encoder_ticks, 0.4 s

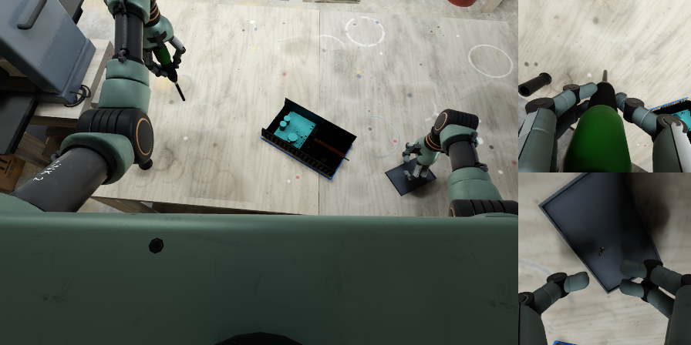R joints 17 29 53 27 -80 165, 438 -496 39, -11 1 -99, -99 4 11, 31, tips 0 -24 129, 12 23 130, -12 23 131. L joints 46 2 63 0 -108 120, 636 258 281, 1 2 -100, 52 -85 -1, 20, tips 0 19 145, 12 -16 146, -12 -20 146. Torso joints 855. Base. Camera 111 0 830, 36 0 -93, 1 -100 0
2243,2377,2647,2360,1139,3924,31,0,-24,129,12,23,130,-12,23,131,2569,2071,2768,2052,821,3414,20,0,19,145,12,-16,146,-12,-20,146,855,0,0,2048

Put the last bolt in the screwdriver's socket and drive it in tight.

2246,2377,2641,2359,1140,3888,12,0,-13,129,12,13,130,-12,13,131,2559,2071,2786,2067,820,3411,5,0,-11,129,12,6,135,-12,8,133,855,0,0,2048
